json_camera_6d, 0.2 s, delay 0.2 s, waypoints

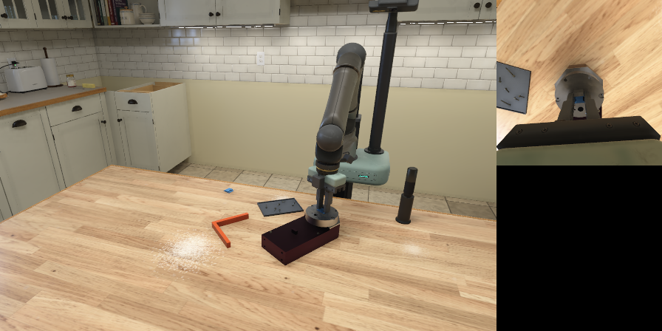R 234 129 1025, 0 93 37, 58 30 -76, 19. Base. Camera 608, -2 -92 -38
{"arm": {"position": [0.234, 0.129, 1.025], "rotation": [0.815, -0.214, 0.539, 0.580, 0.304, -0.756], "gripper": 0.019}, "base": [0.000, 0.000, 0.000]}

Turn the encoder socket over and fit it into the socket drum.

{"arm": {"position": [0.234, 0.130, 1.026], "rotation": [0.815, -0.240, 0.528, 0.580, 0.308, -0.754], "gripper": 0.037}, "base": [0.000, 0.000, 0.000]}
